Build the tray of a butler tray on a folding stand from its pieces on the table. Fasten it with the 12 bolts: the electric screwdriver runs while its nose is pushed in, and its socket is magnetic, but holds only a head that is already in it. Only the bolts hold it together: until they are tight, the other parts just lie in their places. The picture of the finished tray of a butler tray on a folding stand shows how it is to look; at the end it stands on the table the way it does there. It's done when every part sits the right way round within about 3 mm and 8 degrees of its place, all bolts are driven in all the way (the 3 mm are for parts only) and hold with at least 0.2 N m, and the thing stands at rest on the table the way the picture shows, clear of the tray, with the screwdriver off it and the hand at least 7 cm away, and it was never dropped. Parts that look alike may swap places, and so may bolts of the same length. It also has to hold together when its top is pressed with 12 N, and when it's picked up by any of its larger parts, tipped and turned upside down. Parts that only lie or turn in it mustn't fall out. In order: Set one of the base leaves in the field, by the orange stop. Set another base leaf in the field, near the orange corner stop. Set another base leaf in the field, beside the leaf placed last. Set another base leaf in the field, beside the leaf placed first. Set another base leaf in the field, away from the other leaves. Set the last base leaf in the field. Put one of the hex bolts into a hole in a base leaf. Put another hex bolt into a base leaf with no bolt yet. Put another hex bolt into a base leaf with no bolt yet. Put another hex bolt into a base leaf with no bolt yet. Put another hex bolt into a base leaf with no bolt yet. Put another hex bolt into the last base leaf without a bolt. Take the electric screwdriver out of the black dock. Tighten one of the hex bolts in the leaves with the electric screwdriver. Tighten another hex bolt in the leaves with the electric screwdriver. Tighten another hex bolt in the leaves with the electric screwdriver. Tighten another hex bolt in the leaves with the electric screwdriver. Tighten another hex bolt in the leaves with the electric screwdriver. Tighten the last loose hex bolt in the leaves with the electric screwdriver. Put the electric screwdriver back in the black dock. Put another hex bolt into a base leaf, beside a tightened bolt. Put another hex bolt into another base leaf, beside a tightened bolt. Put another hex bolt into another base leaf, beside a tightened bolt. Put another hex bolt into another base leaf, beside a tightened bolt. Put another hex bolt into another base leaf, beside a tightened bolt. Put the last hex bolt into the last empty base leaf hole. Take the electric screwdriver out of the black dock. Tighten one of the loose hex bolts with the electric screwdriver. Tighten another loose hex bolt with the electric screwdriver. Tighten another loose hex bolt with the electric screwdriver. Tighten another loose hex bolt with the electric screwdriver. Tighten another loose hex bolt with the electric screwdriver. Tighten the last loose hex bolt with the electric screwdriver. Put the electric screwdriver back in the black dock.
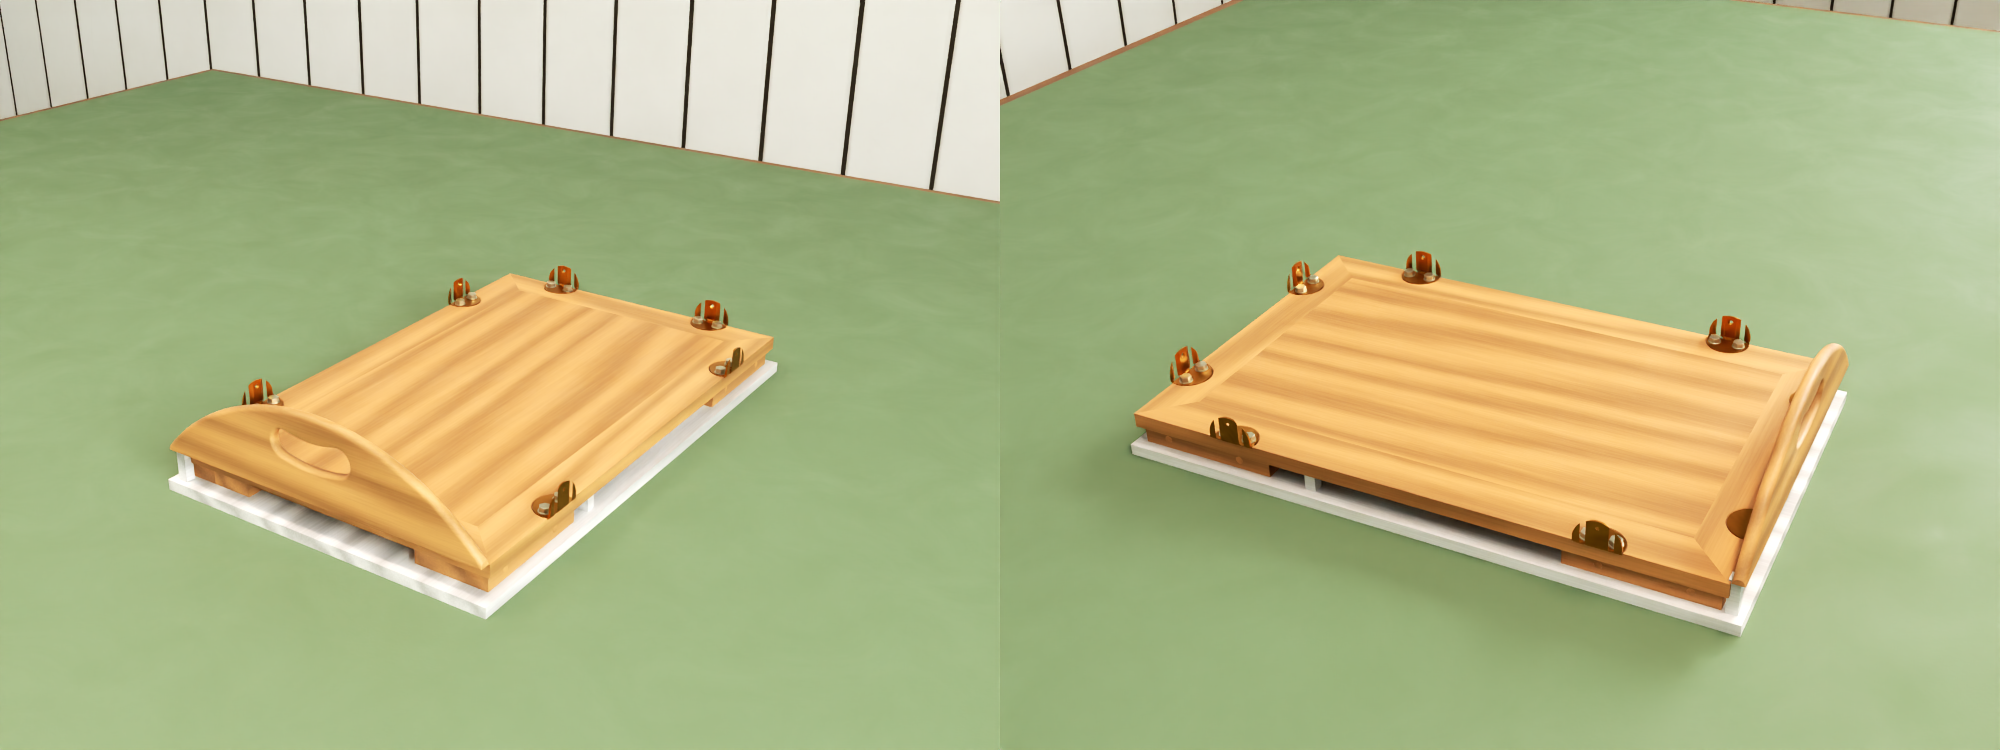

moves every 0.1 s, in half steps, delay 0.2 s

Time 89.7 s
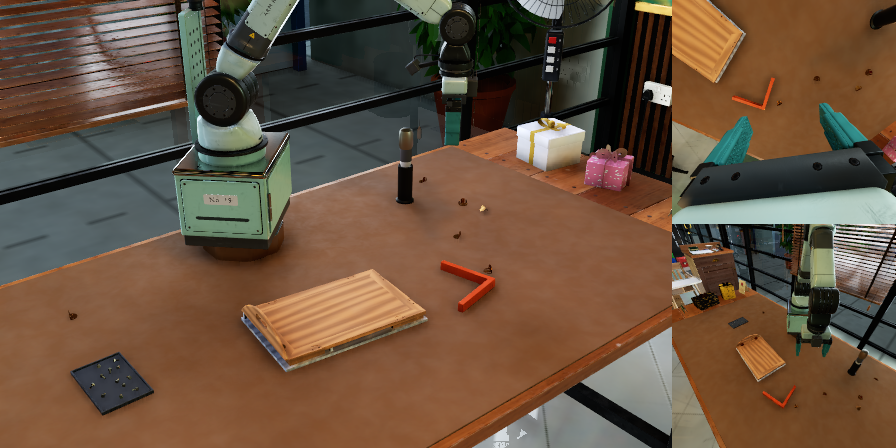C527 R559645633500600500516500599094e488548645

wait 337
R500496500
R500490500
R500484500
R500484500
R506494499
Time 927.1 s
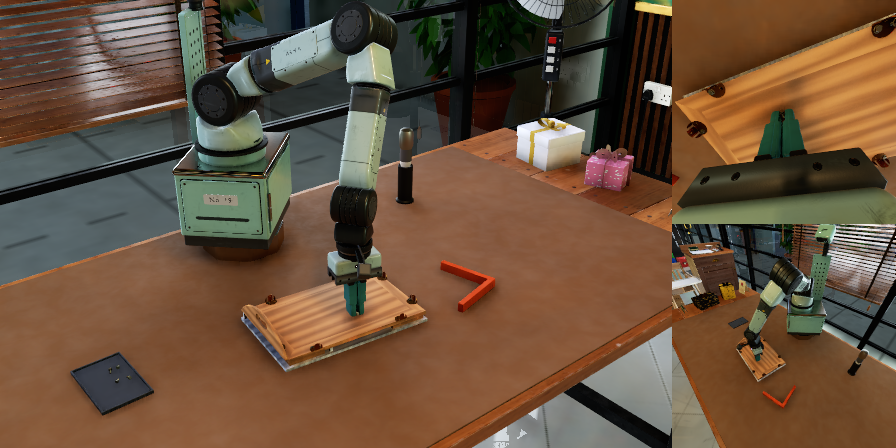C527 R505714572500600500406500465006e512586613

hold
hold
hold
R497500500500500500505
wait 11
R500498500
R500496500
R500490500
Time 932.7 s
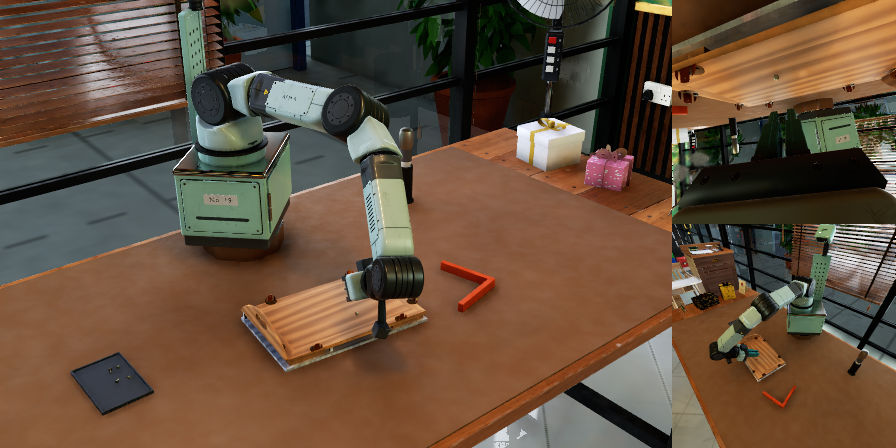C527 R505701573470555578407500464011e507620591

R501512496
R502512497
R502512497
R501512496
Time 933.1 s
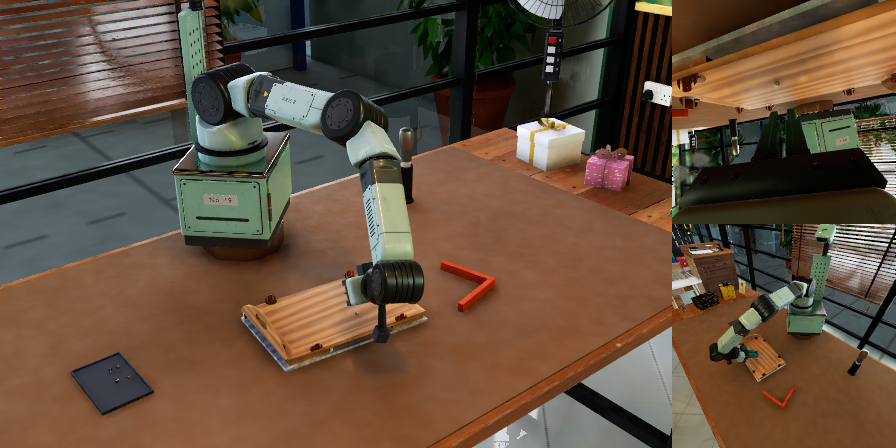C527 R505703573470555578407500464011e506622590

R501512496
R502510497
R501510498
R501512498
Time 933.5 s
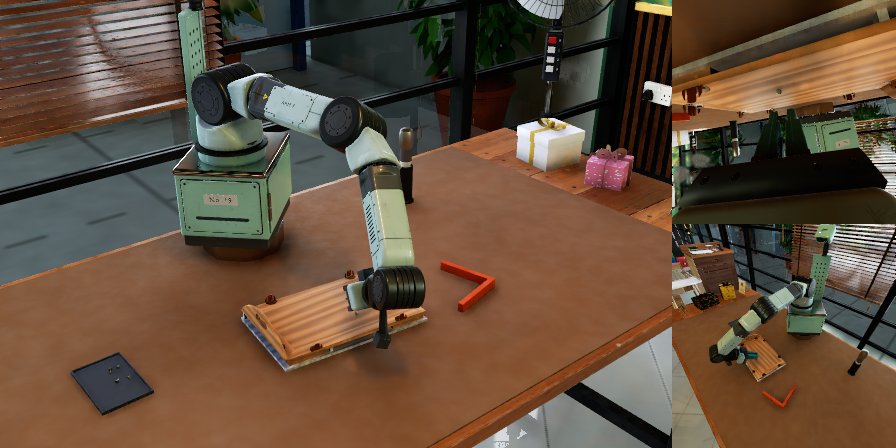C527 R505705572470555578407500464011e506625589

R500512497
R500512497
R501510498
R501510498
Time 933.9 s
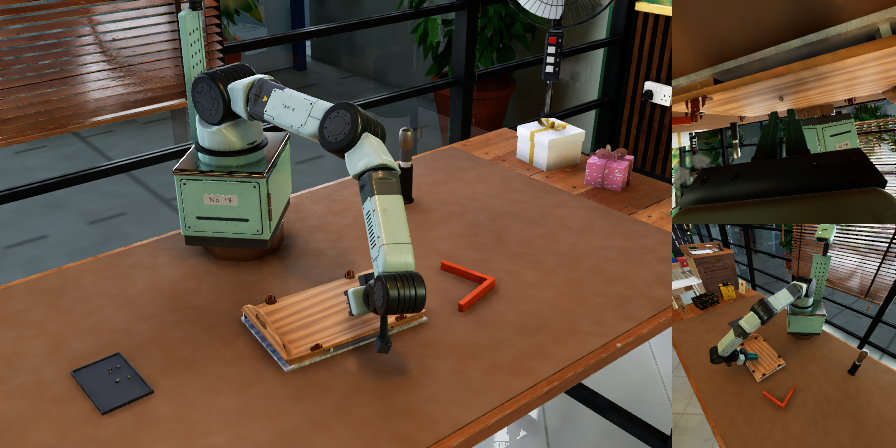C527 R505708571470555578407500464011e505627589

R501510498
R500510500
R500506500
hold
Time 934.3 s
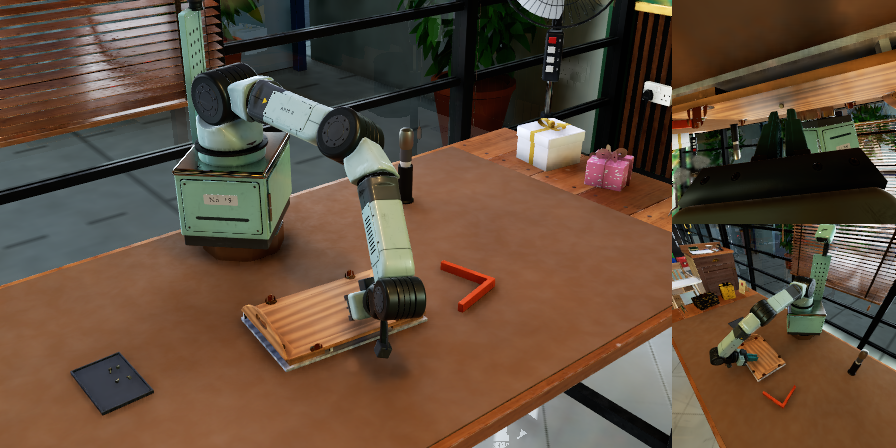C527 R506710571470555578407500464011e504629588

R500502500
R500502500
hold
hold
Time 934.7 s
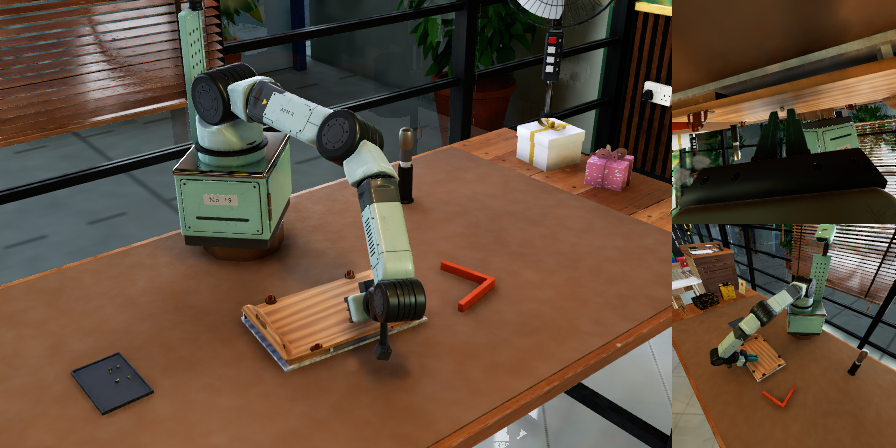C527 R506711571470555578407500464011e504630588

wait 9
R500502500
hold
R498502499
hold
hold
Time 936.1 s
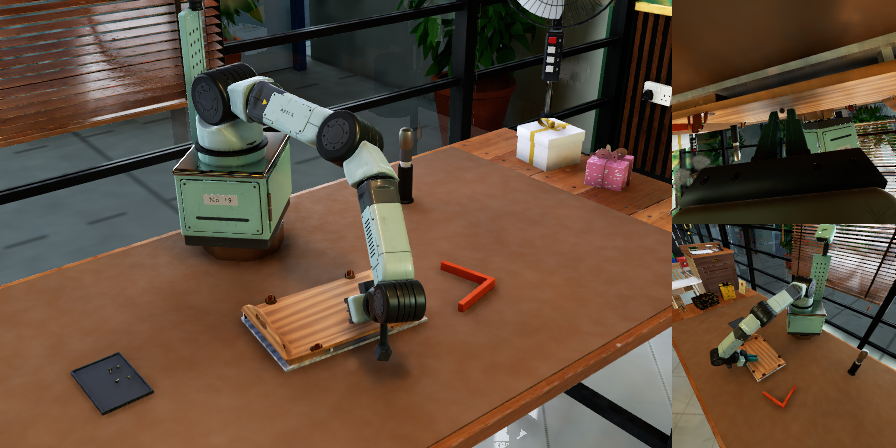C527 R506711571470555578407500464011e504630588

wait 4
R502500501
hold
hold
hold
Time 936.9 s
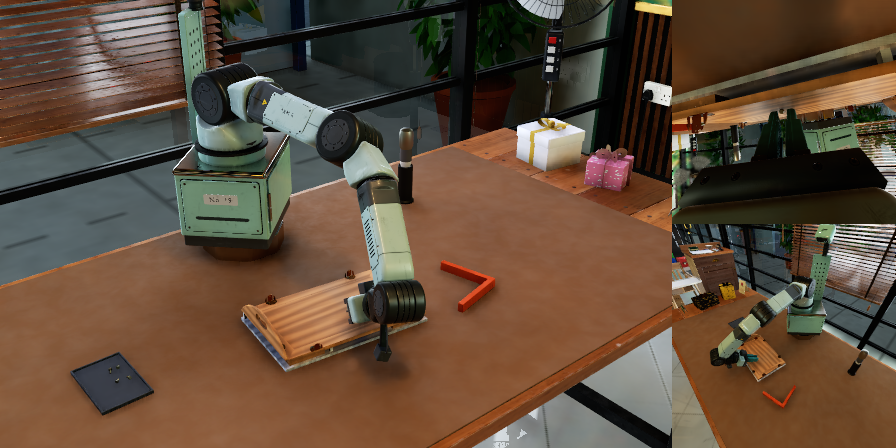C527 R506711571470555578407500464011e504631588

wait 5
R500502500500500500495
hold
hold
R499500502500500500497
hold
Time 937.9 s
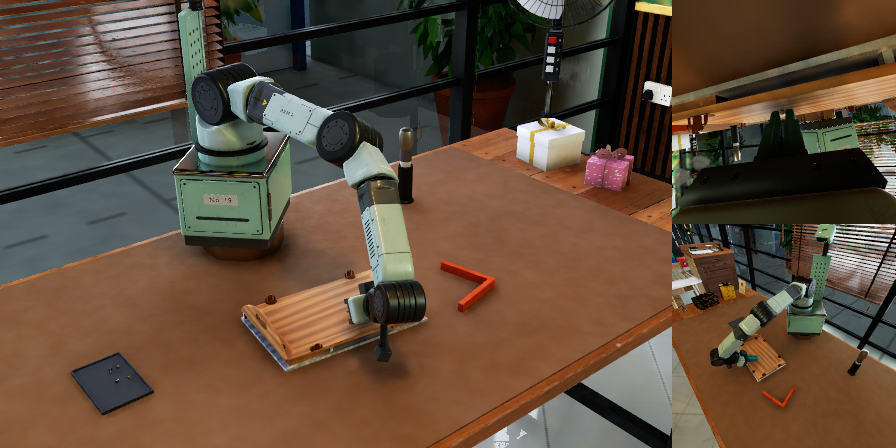C527 R506712571470555578407500464007e504631588

R500500500500500500497
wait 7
R500498500
R500496500
R500492500
R500486500
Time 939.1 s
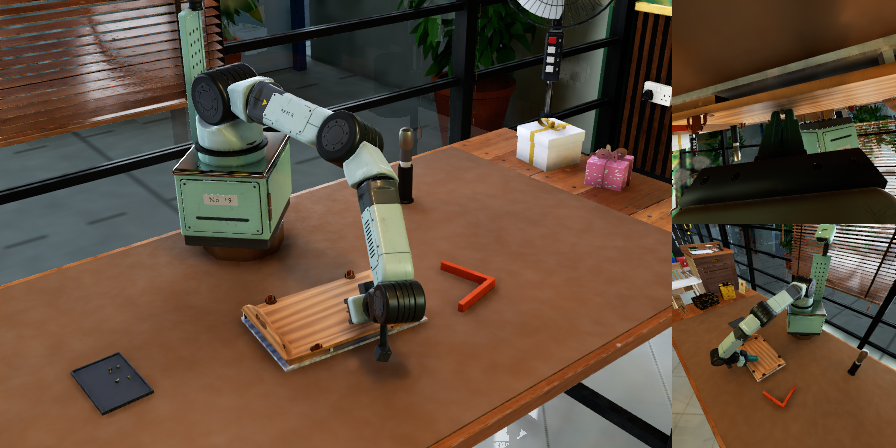C527 R505712571470555578407500464006e504631588

R502482501
R504482501492498497500
R508484499485498494500
R515490496477496491500
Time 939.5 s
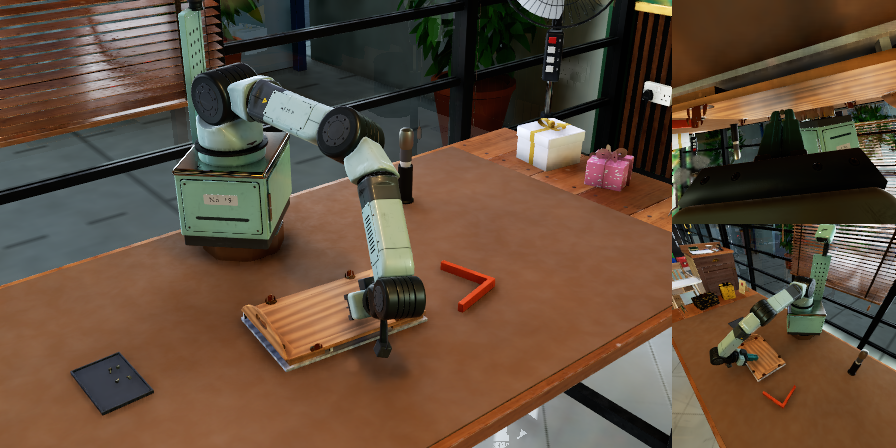C527 R506709571470555578407500464006e505628588

R520496497471496489500
R522500496468496487500
R522500496464496484500
R518500496464494484500
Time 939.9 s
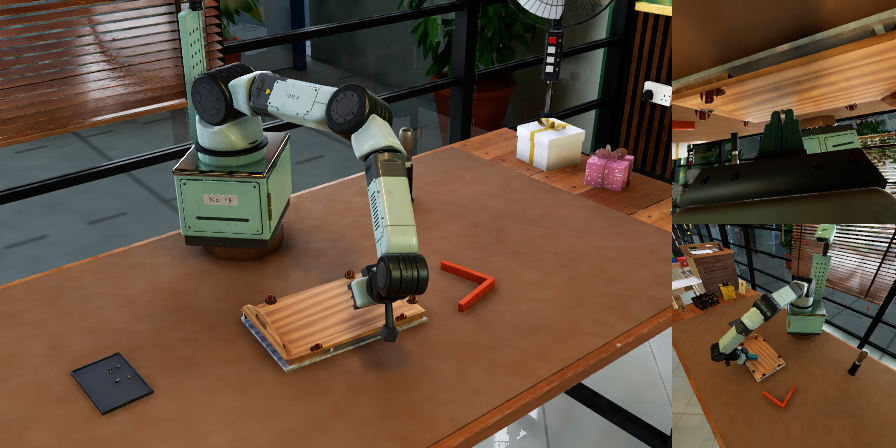C527 R509707571473570566408500462006e511614596

R518500496464494484500
R518500496464496484500
R517500497464496484500
R517500497464496484500
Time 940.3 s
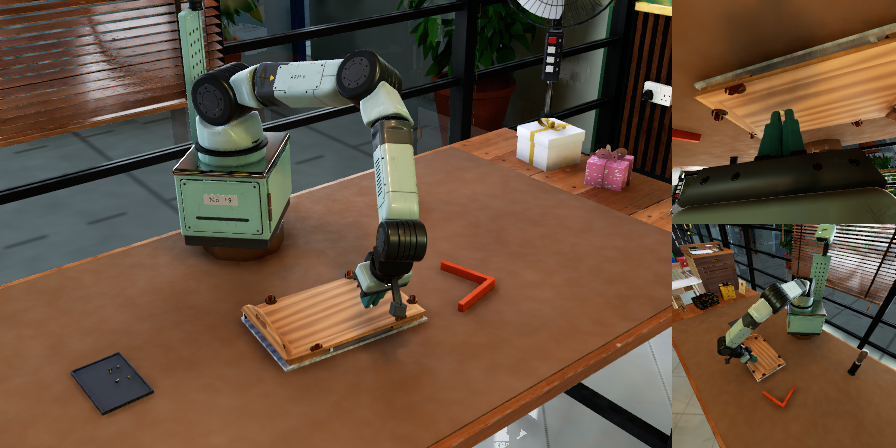C527 R513707570480587545409500459006e515602606

R517500497464494484500
R518500498466494483500
R520500500466496483500
R518502498466496483500
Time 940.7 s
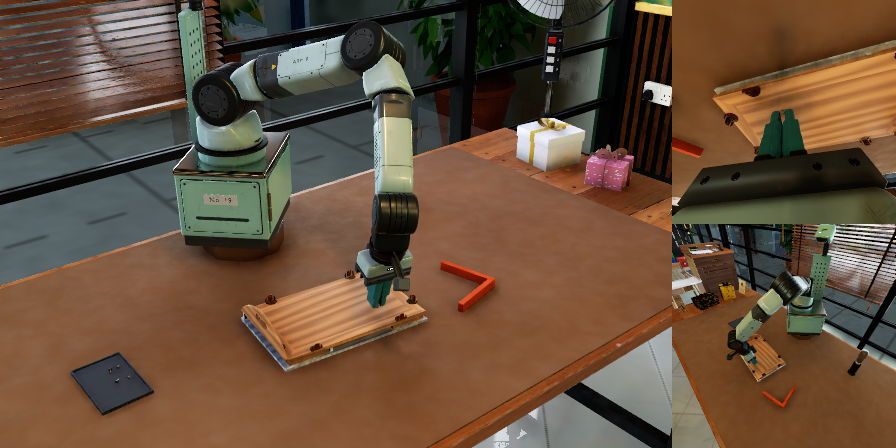C527 R516707569488596524410500456006e516594614

R521502498467494481500
R522500496470496484500
R521498495475498487500
R517506497483498490500
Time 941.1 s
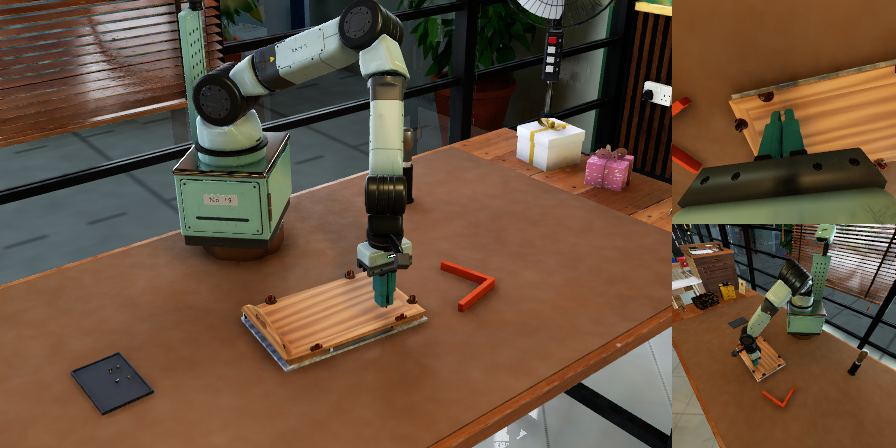C527 R520708569501600499412500453006e515585620

R511514495487498493500
R506516495
R504514498
hold
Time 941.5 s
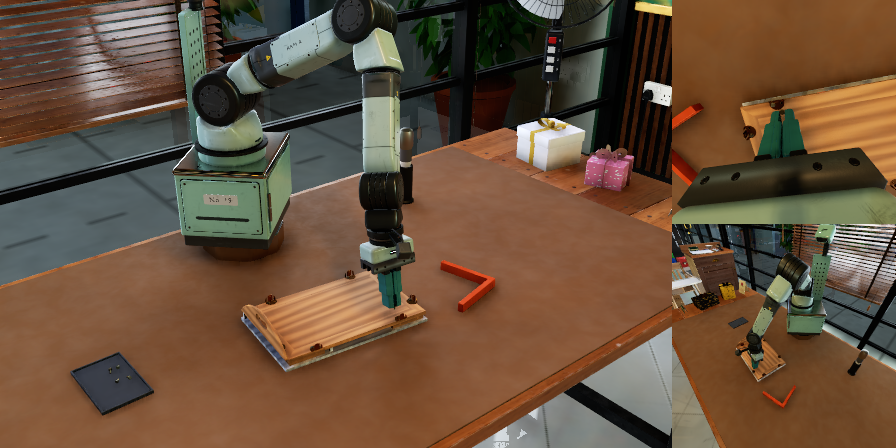C527 R524709568508599485413500451006e512581619

R500504500
hold
hold
hold
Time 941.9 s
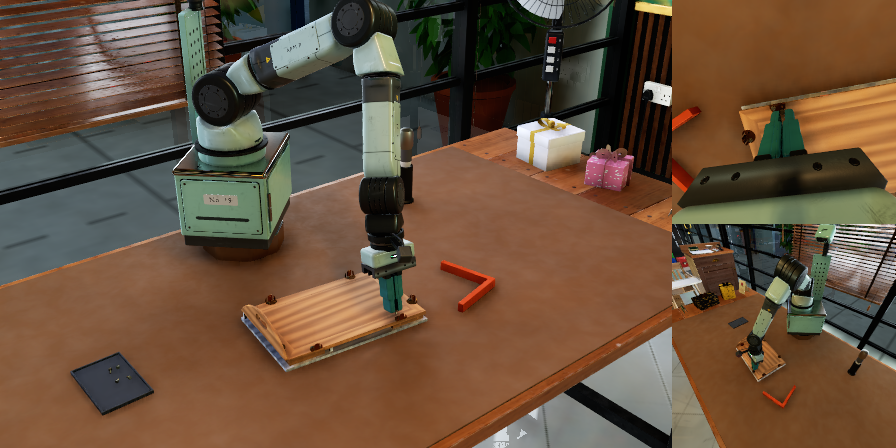C527 R524711568509598484413500451006e512582617

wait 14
R501504498
R502508497
R501508496
R501506496
R501506498502500501500
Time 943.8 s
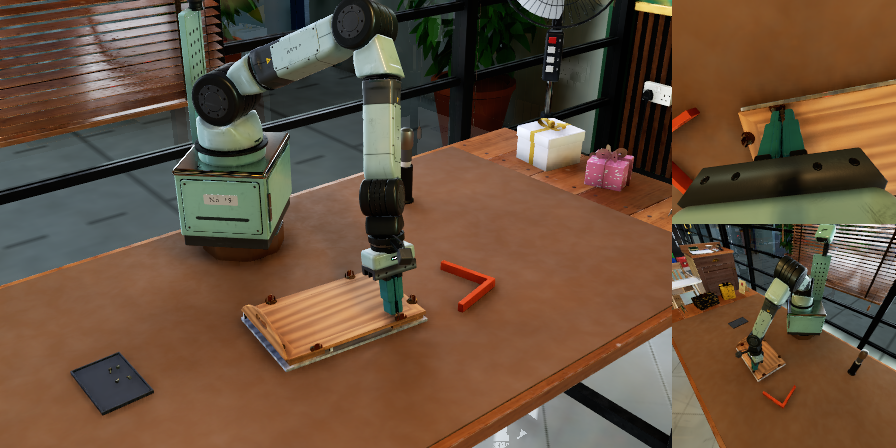C527 R524712567509598484413500451006e512583617

hold
R502502501
hold
R500502500
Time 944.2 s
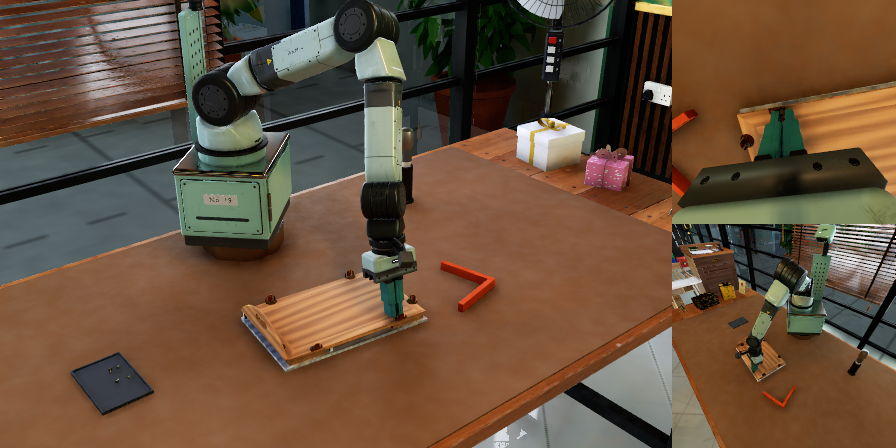C527 R525713567508599485413500451006e513585617

R500502500
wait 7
R500502500
R500504500
R500504500
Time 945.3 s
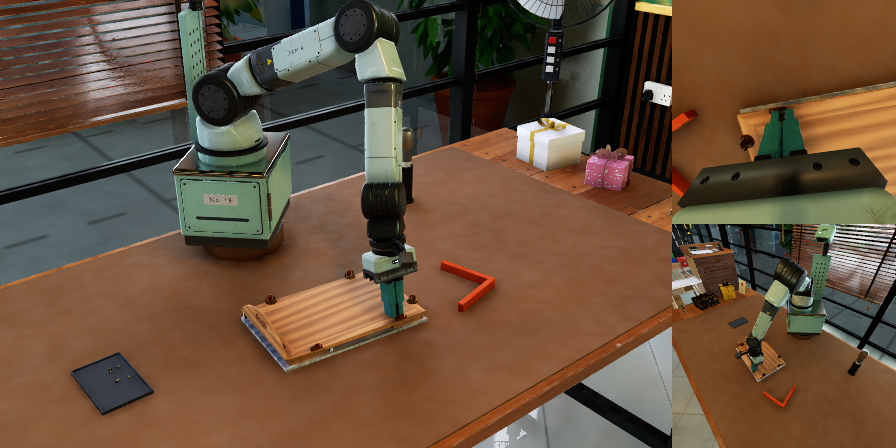C527 R525713567508599485413500451006e513585617

R501504498
R500504500
R500504500
R500504500
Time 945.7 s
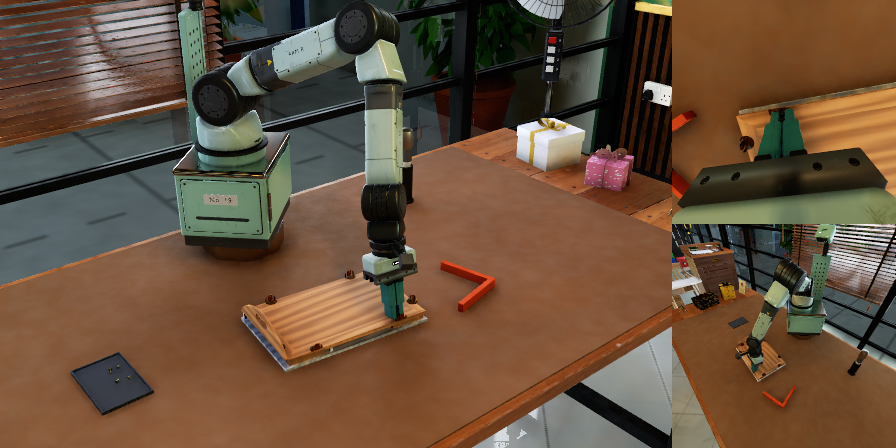C527 R525714567508599485413500451006e513585616

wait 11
R500504500500500500503
hold
hold
hold
hold
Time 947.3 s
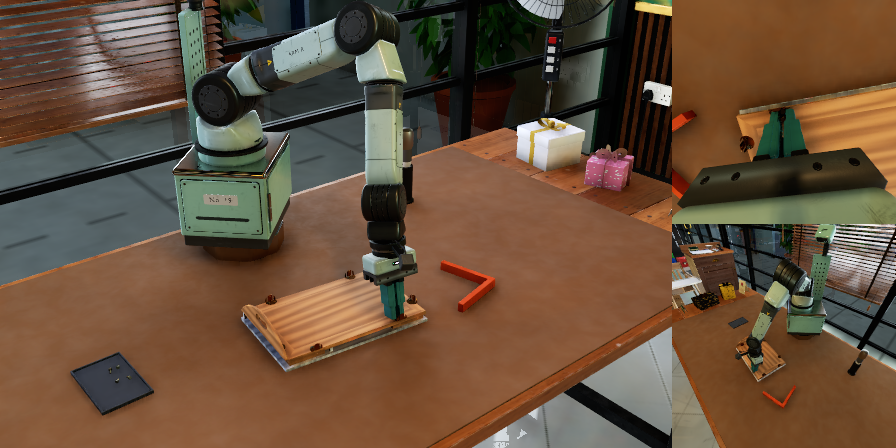C527 R525714567508599485413500451008e514586616

hold
hold
hold
hold
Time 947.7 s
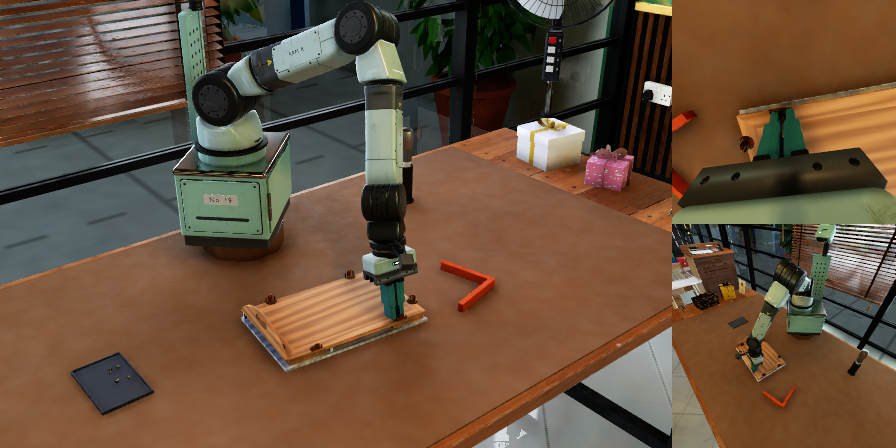C527 R525714567508599485413500451008e514586616

hold
hold
hold
hold
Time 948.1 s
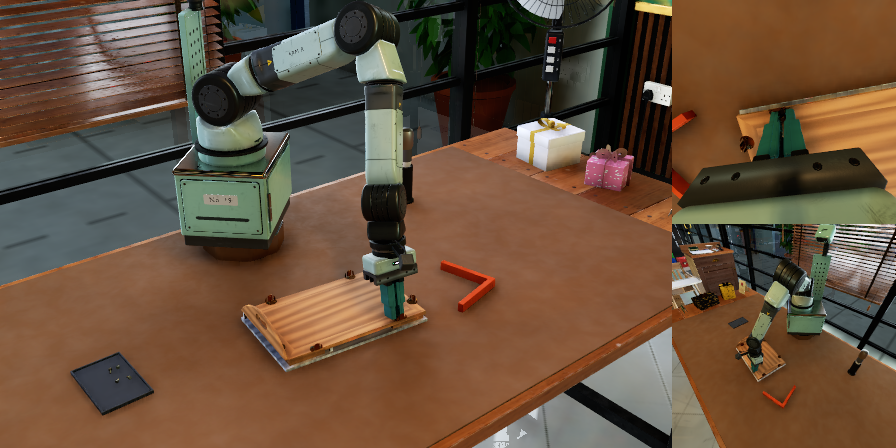C527 R525714567508599485413500451008e514586616

hold
hold
hold
hold
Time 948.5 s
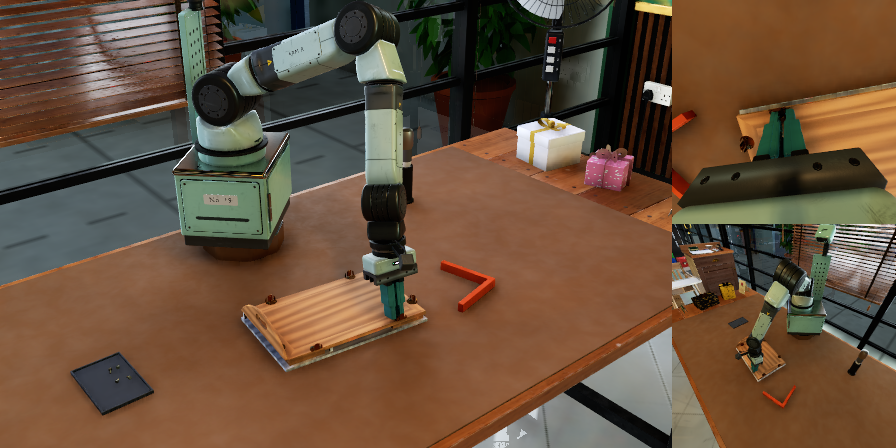C527 R525714567508599485413500451008e514586616

hold
hold
hold
hold
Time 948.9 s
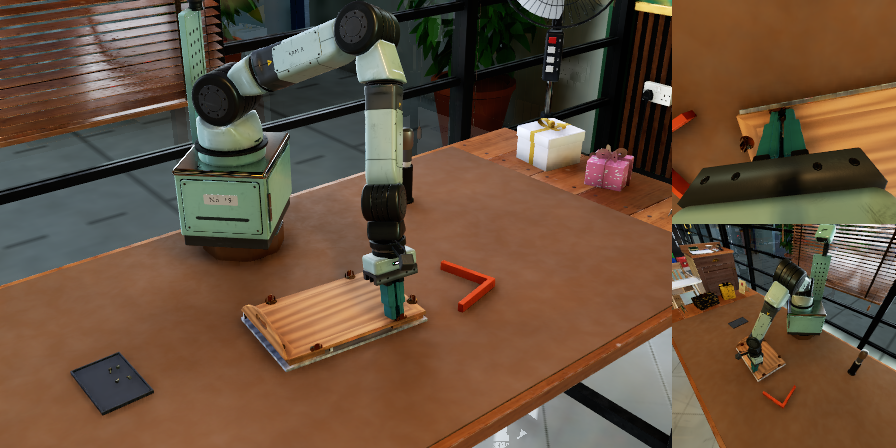C527 R525714567508599485413500451008e514586616

hold
hold
hold
hold
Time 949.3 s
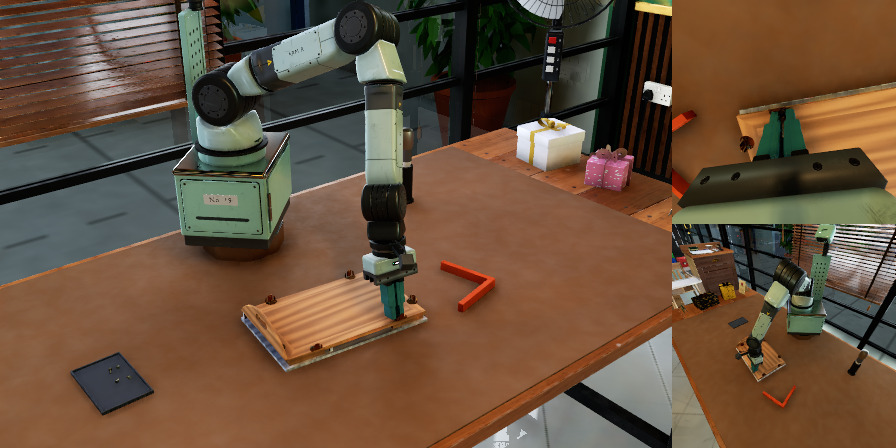C527 R525714567508599485413500451008e514586616

hold
hold
hold
hold
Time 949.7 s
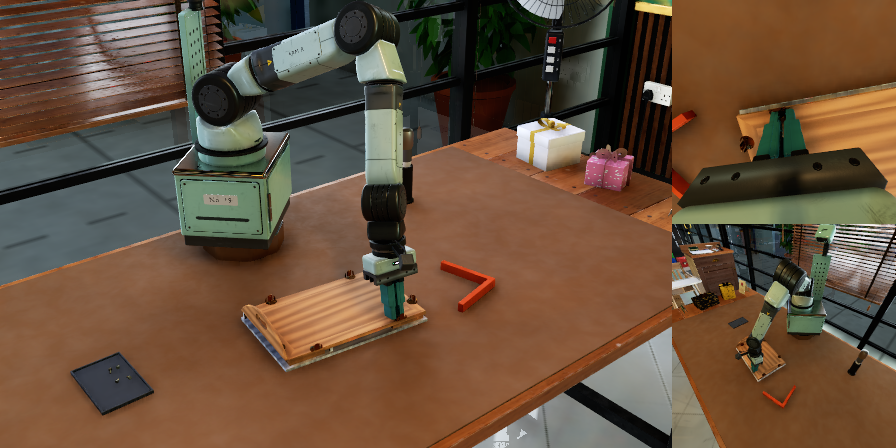C527 R525714567508599485413500451008e514586616

hold
hold
hold
hold
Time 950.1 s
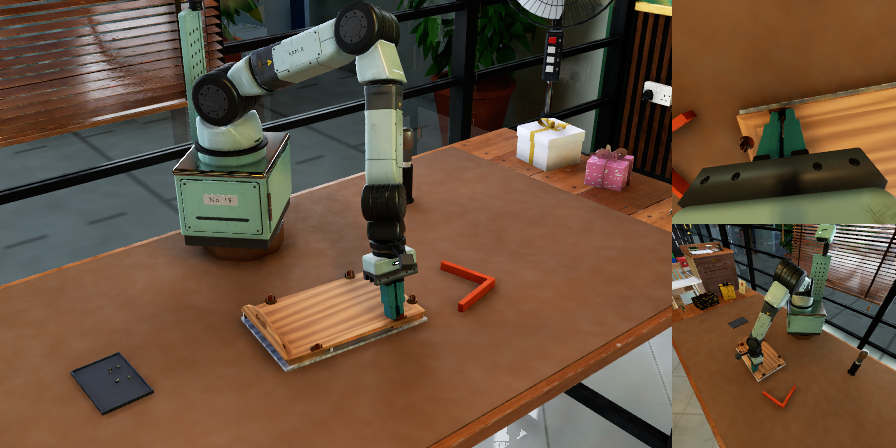C527 R525714567508599485413500451008e514586616

hold
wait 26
R500500500
R500496500
R500490500
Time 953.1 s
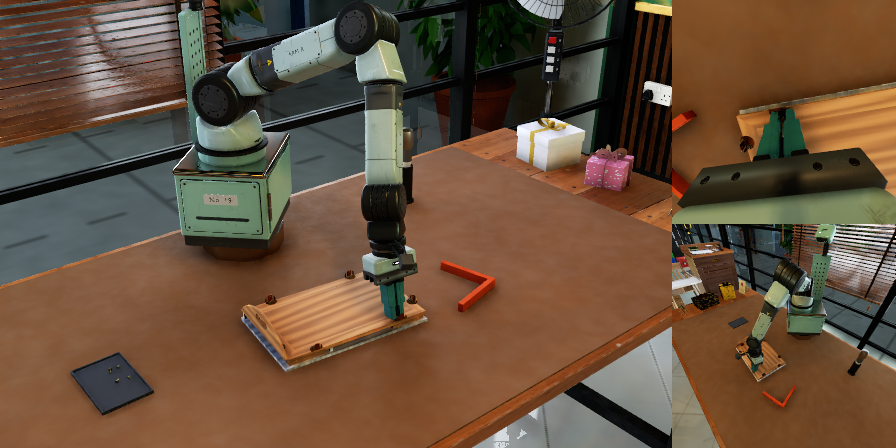C527 R525714567508599485413500451008e514586616

R500480500
R494468498
R486456495
R464446489500502500500
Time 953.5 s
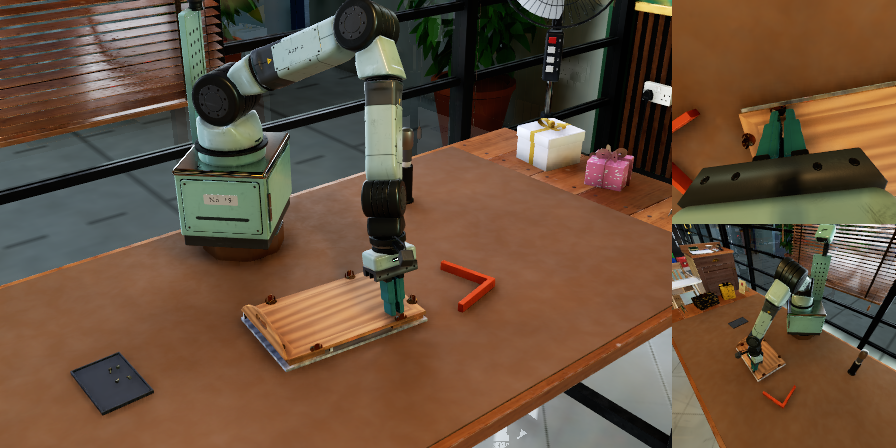C527 R524710567508599485413500451009e513583618

R437440485502504501503
R415446478502506501500
R405458474502508501500
R399472472503510502500
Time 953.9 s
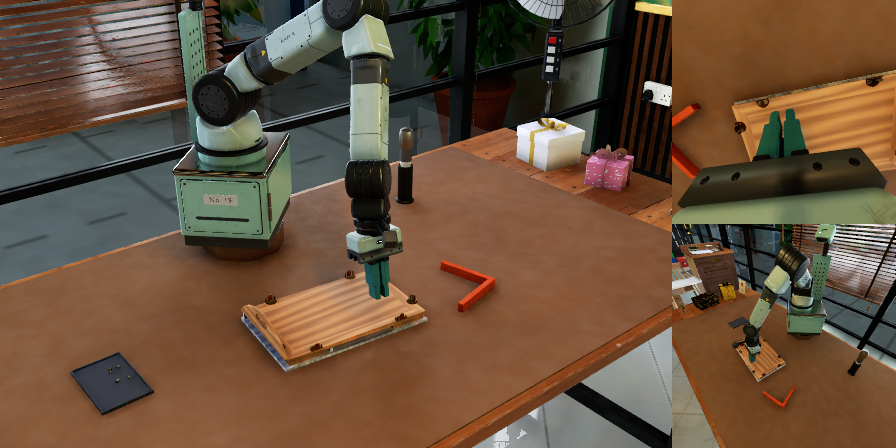C527 R515700565508599485412500453009e508575619

R395486474503510502500
R393496475506512502500
R392500472506514502500
R390502468505514503500
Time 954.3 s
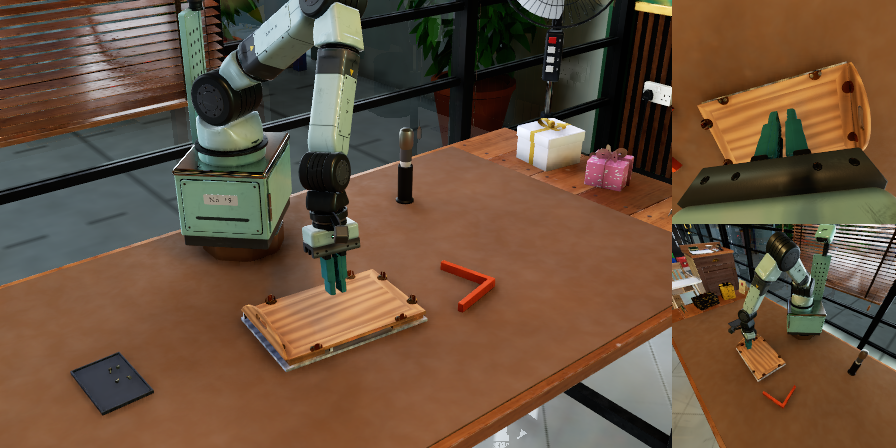C527 R493694559506599487409500459012e498568611

R389502470505516503500
R389500470506516502500
R390500471504516501500
R389500473504516501500
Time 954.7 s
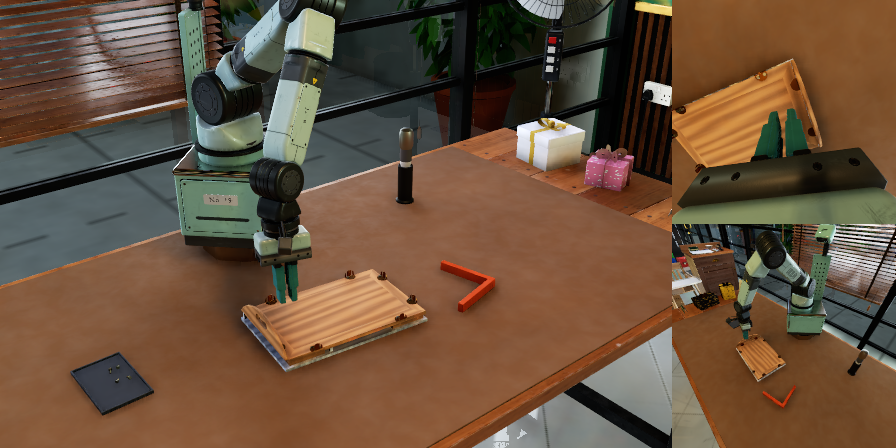C527 R470695553503599490405500470012e489568601

R389500473506516502500
R389500470506516502500
R394502469506516502500
R396502470504514501500
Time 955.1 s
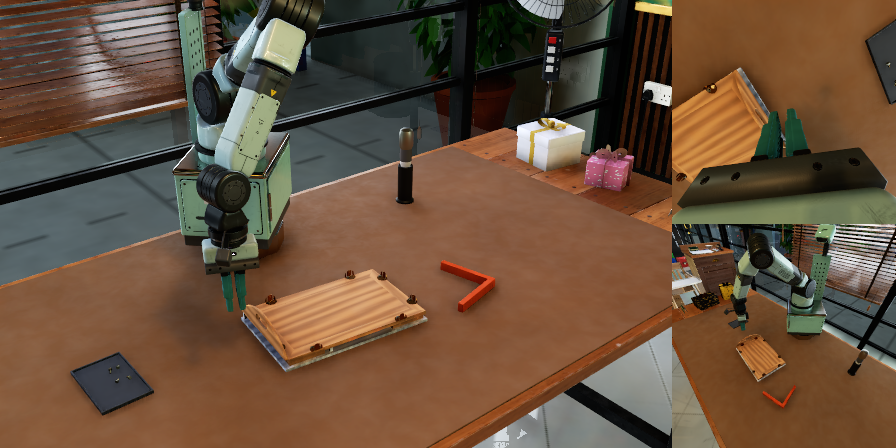C527 R447695547502600494402501481012e479571590

R395500472503514502500
R395506472503512502500
R392514469504512501500
R395526472503510500500
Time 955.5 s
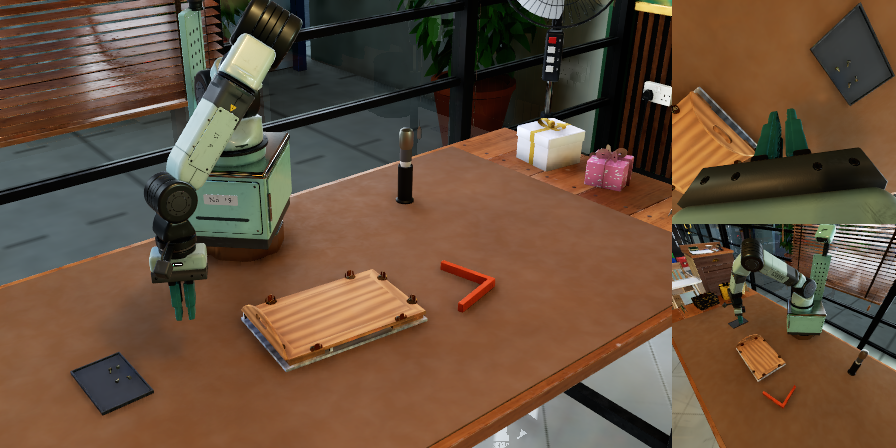C527 R426695540500600497400500491012e469576581

R403538475502508501500
R419548479
R434550482500502500500
R458546487
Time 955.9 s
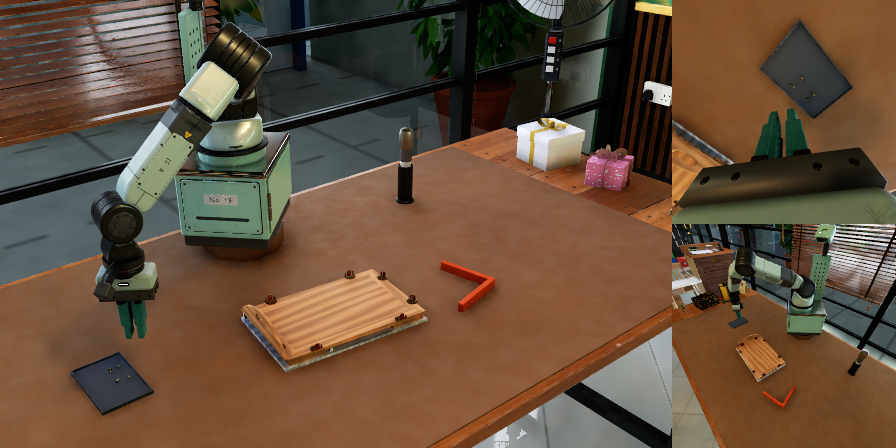C527 R404701535500600500400500498012e455587571

R480538493
R497528498
R500520500
hold
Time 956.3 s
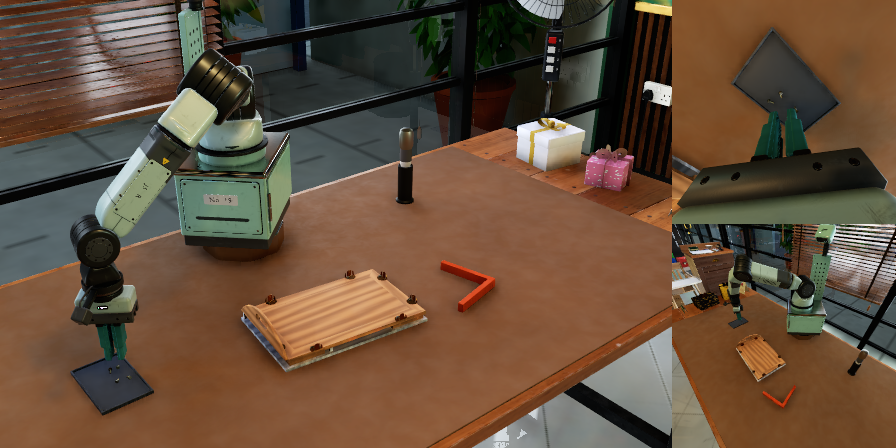C527 R397710533500600500400500498012e447596566

R500504500
hold
hold
hold
hold
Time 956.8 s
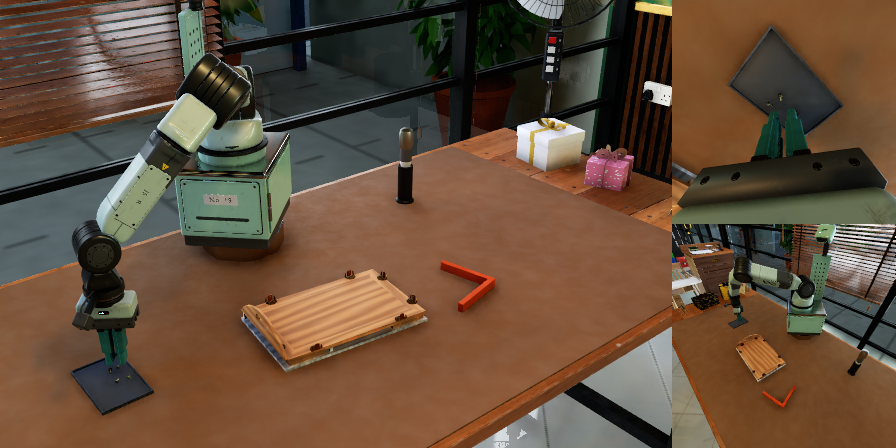C527 R397712533500600500400500498012e446598565

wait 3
R501502498
R500504493
R501504488
R501504488
R501506491
R501506491
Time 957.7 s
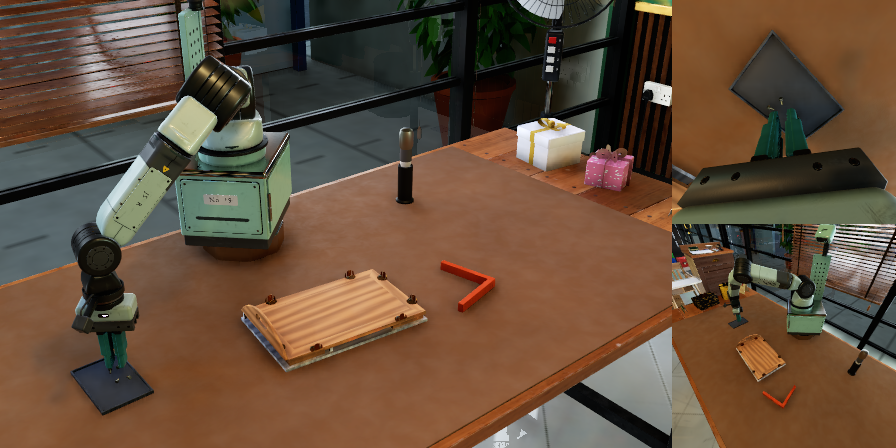C527 R397713531500600500400500498012e446599565

R501506488
R501506488
R500506490
R500504490
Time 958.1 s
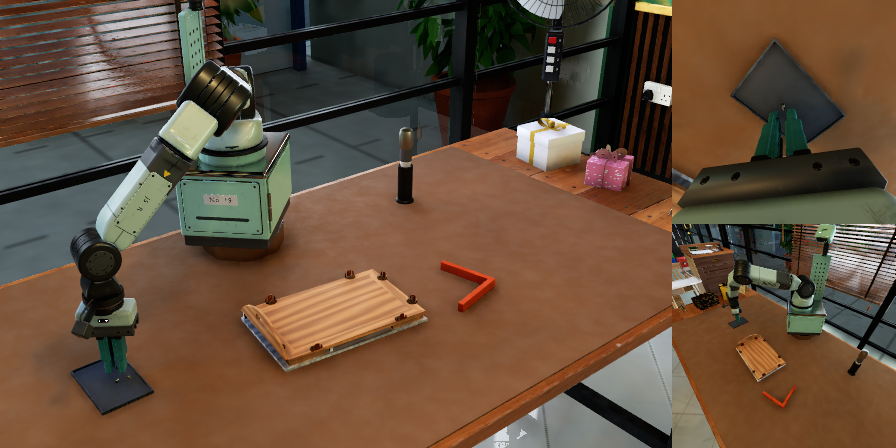C527 R397714529500600500400500498012e446601565

R500506490
R500506490
R500508490
R500508493
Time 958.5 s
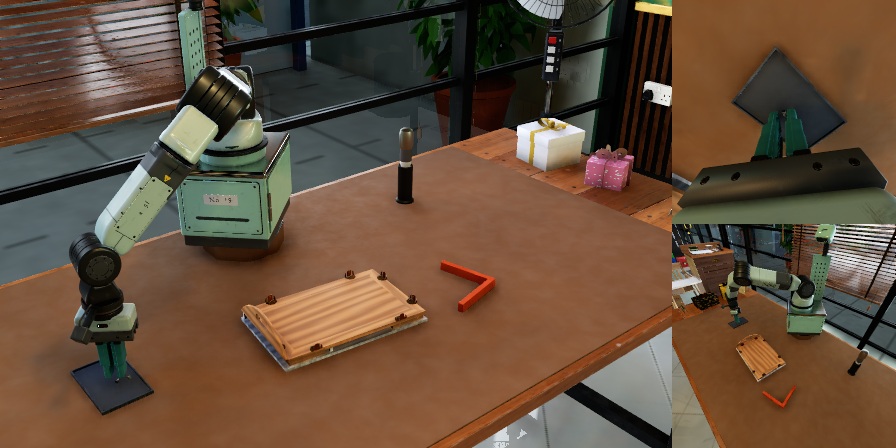C527 R397715527500600500400500498012e446603564

R500510493
R499510494
R500510497
R500508500
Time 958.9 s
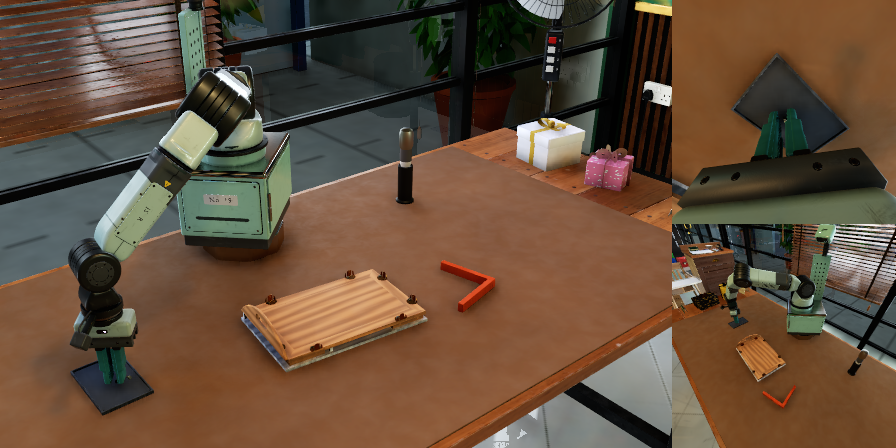C527 R397717525500600500400500498012e446606563

R500506500
R500504500
R500504500
hold
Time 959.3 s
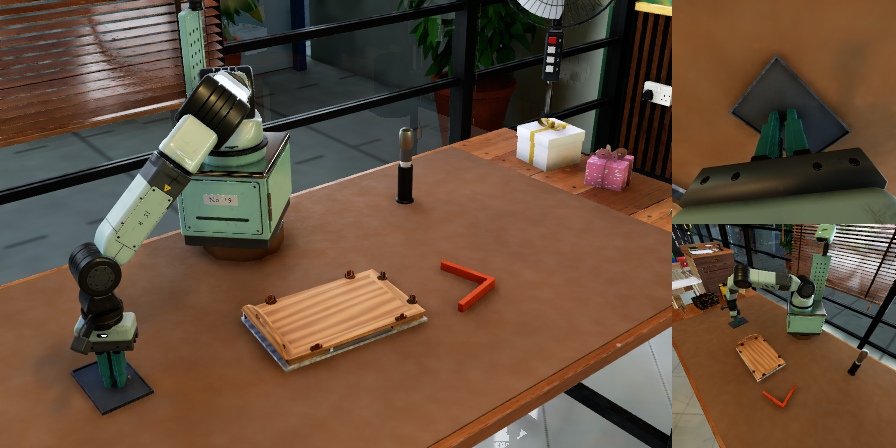C527 R397719525500600500400500498012e445607563

hold
R501500498
hold
hold
hold
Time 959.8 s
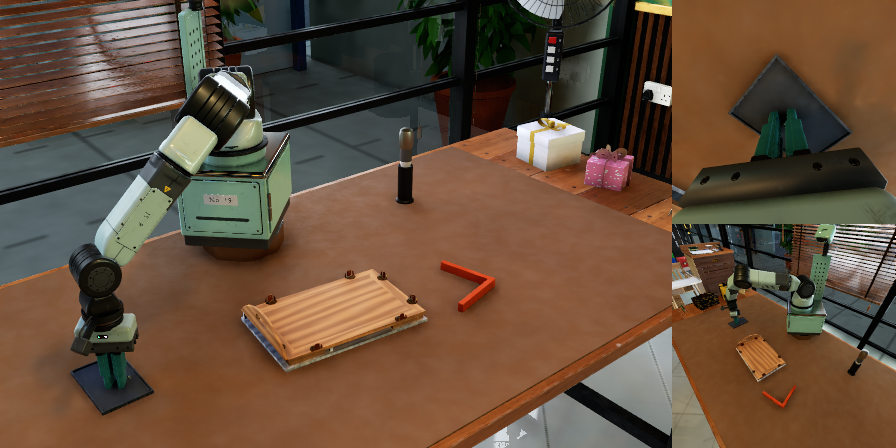C527 R397719525500600500400500498012e445607563

hold
hold
hold
R497500500
hold
R499502502
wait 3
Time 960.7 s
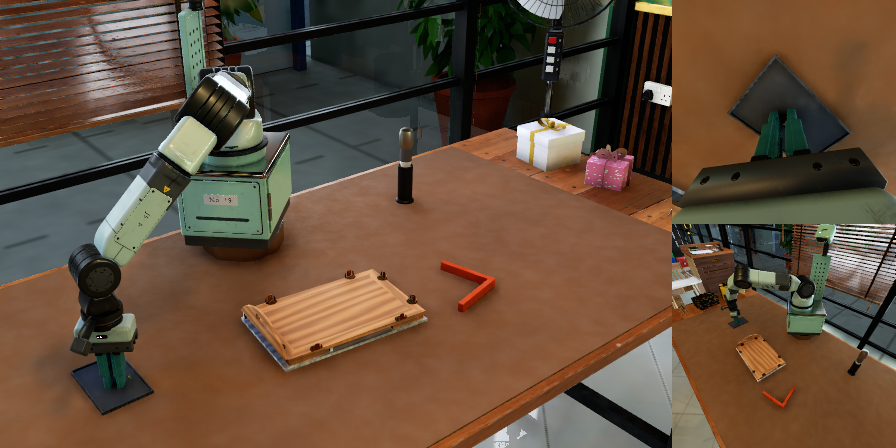C527 R397720525500600500400500498012e445607563

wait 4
R500500500500500500495
hold
hold
R500500500500500500497
hold
hold
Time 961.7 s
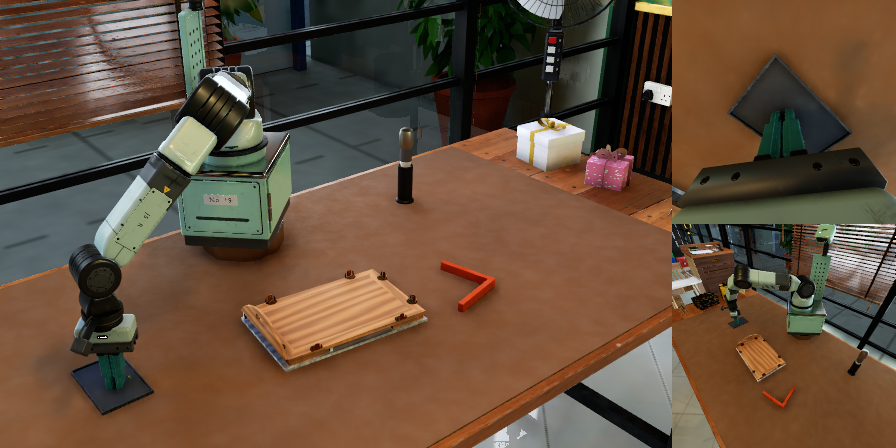C527 R397720525500600500400500498007e445607563

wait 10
R500498500
R498494499
R498490499
R500484500
R500478503
